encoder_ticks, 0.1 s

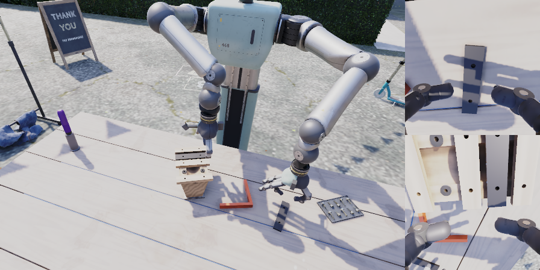R joints 105 3 -122 84 -61 17 -34, 542 -4 184, -1 -2 -100, -90 -44 1, 45, tips 0 -32 129, 23 103 129, 0 31 131, -23 101 131. L joints 87 42 -118 78 -60 4 27, 570 339 71, 0 0 -100, 17 98 0, 40, tips 0 30 129, 23 -101 131, 0 -28 131, -23 -102 129. Torso joints 793. Base. Camera 1225 193 807, -75 -24 -61, -32 95 3
3237,2080,656,3009,1356,2246,1659,45,0,-32,129,23,103,129,0,31,131,-23,101,131,3043,2530,705,2938,1360,2091,2360,40,0,30,129,23,-101,131,0,-28,131,-23,-102,129,793,0,0,2048

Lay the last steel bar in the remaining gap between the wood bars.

3237,2080,656,3008,1356,2246,1658,46,0,-32,129,23,102,129,0,31,131,-23,102,129,3038,2522,705,2925,1364,2094,2356,40,0,30,129,23,-103,129,0,-28,131,-23,-102,129,793,0,0,2048
